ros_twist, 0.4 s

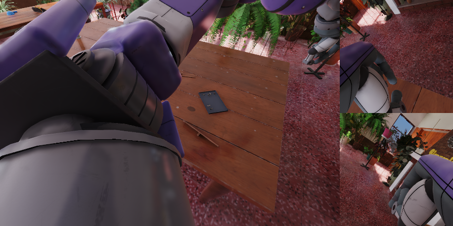R 553 -150 76, 47 27 -84, 73 42 54, 0, tips 21 44 80, 17 47 124, 6 44 75, -10 40 66. L 680 388 234, -4 1 -100, -99 -13 4, 5, tips 17 -33 106, 18 -61 108, 6 -43 74, -10 -41 66. Base. Head 78 50. Camera 121 75 480, 13 63 -77, 98 -21 0

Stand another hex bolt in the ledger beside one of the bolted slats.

right_twist: {linear: {x: 0.000, y: 0.000, z: 0.000}, angular: {x: 0.00, y: 0.00, z: 0.00}}
right_gripper: {position: 0.000}
right_thumb: {thumb_x: 0.000, thumb_y: 0.000, thumb_z: 0.000}
right_index: {index_x: 0.000, index_y: 0.000, index_z: 0.000}
right_middle: {middle_x: 0.000, middle_y: 0.000, middle_z: 0.000}
right_ring: {ring_x: 0.000, ring_y: 0.000, ring_z: 0.000}
left_twist: {linear: {x: -0.105, y: 0.031, z: -0.085}, angular: {x: -0.01, y: -0.05, z: -0.70}}
left_gripper: {position: 0.005}
left_thumb: {thumb_x: 0.000, thumb_y: 0.000, thumb_z: 0.000}
left_index: {index_x: 0.000, index_y: 0.000, index_z: 0.000}
left_middle: {middle_x: 0.000, middle_y: 0.000, middle_z: 0.000}
left_ring: {ring_x: 0.000, ring_y: 0.000, ring_z: 0.000}
cmd_vel: {linear: {x: 0.000, y: 0.000}, angular: {z: 0.000}}
head: {pan: 0.00, tilt: 0.00}
